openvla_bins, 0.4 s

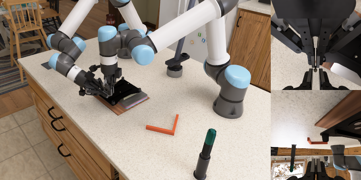R -148 16 1107, 83 55 2, 33 -54 77, 2. L -116 -1 1083, -1 82 57, 34 -53 78, 12. Camera 761, 1 -82 -57

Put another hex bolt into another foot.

128 128 128 128 128 128 0 128 128 128 128 128 128 0
